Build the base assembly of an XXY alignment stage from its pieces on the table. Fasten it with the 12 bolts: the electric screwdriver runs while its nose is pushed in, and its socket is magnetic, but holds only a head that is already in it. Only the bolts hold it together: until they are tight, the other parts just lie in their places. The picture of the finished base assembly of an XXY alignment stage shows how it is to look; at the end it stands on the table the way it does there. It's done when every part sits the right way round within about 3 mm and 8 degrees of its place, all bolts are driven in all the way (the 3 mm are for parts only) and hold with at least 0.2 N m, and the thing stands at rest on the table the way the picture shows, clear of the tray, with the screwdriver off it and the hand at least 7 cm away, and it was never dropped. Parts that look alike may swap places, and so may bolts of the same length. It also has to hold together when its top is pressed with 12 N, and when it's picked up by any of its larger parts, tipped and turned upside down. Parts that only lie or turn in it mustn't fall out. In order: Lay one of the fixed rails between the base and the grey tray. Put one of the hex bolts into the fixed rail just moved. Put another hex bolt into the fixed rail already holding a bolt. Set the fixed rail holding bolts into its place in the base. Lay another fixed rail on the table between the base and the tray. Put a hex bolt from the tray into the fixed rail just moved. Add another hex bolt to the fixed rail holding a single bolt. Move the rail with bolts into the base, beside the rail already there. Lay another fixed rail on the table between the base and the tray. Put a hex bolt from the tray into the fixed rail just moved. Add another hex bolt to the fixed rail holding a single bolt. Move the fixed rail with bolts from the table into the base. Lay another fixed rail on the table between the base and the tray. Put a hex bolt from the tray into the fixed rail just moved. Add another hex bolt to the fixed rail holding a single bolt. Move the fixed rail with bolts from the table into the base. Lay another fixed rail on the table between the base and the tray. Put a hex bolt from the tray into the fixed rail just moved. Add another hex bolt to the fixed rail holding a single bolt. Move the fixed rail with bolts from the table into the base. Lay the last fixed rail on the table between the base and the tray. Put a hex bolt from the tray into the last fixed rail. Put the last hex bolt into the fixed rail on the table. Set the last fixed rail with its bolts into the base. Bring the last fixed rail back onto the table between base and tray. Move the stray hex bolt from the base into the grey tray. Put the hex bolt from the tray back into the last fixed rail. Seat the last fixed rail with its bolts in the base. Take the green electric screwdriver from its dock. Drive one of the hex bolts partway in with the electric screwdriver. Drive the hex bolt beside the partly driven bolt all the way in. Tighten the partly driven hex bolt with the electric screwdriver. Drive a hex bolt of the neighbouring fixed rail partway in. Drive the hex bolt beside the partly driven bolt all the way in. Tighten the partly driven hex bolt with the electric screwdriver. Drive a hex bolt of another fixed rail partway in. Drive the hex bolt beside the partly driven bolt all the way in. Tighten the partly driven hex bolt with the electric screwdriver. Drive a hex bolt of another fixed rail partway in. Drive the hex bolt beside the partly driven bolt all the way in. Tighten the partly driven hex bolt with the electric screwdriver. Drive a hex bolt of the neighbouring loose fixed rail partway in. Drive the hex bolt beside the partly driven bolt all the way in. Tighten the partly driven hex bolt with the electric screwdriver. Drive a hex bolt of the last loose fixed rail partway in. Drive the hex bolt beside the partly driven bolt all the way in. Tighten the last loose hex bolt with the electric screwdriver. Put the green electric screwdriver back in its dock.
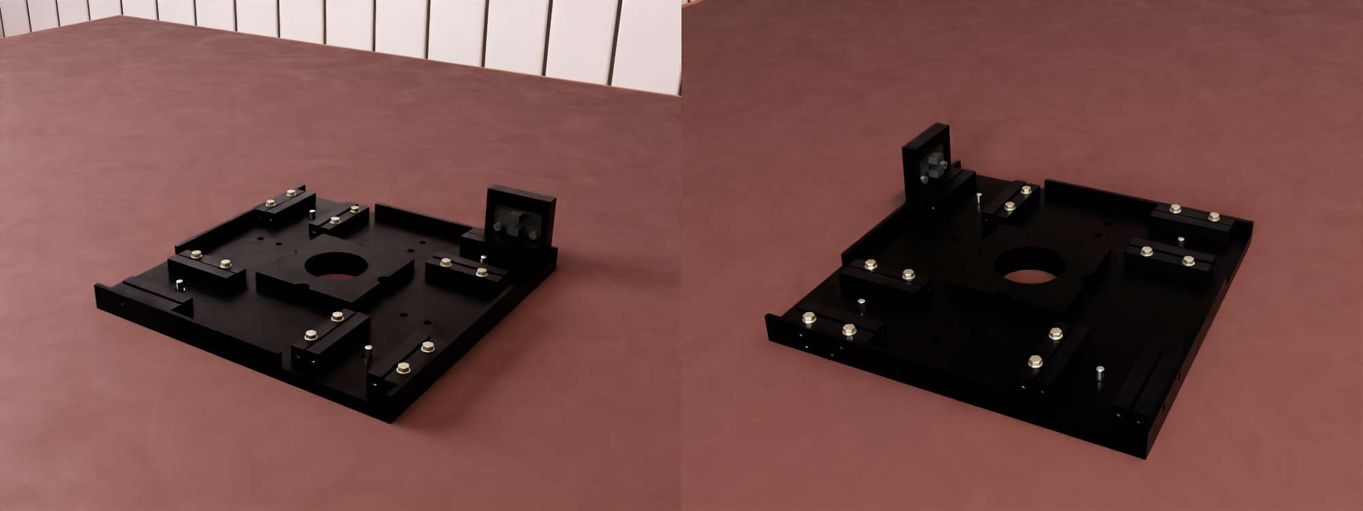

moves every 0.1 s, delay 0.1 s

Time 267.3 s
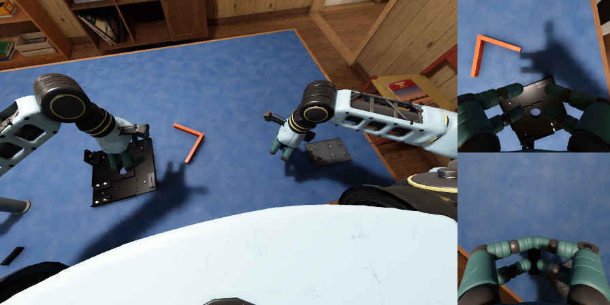C563 R542626321487599507544500590000t519495608i519505608m481512609r481489608e615565283 L440610307520598497487500401026t519521609i519479609m481479609r481521609e379566251

R475510501500488500500
R467513501500484500500
R460515501500481500500
R456516502501478500500
